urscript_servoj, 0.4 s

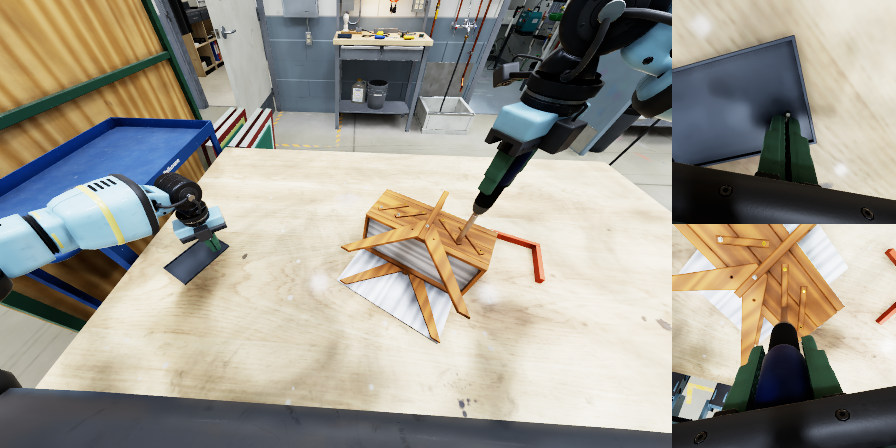R joints 136 45 -91 97 -75 101 23, 508 -245 318, 0 0 -100, 49 -87 0, 34. L joints 101 50 -91 77 -98 75 62, 567 380 15, 0 0 -100, 57 -82 0, 2. Torso joints 403. Base. Head 3 48. Camera 193 5 547, 67 4 -74, 5 -100 0
servoj([2.3771, 0.7917, -1.5817, 1.6922, -1.3060, 1.7587, 0.4055]) # right
rq_move(176) # right
servoj([1.7551, 0.8792, -1.5840, 1.3420, -1.7064, 1.3045, 1.0897]) # left
rq_move(251) # left
set_torso([0.403])
set_base([0.000, 0.000, 0.0000])
set_head([0.0546, 0.8349])

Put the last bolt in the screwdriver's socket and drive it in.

servoj([2.3721, 0.7932, -1.5862, 1.6954, -1.3130, 1.7538, 0.4051]) # right
rq_move(199) # right
servoj([1.7558, 0.8773, -1.5839, 1.3396, -1.7062, 1.3053, 1.0892]) # left
rq_move(255) # left
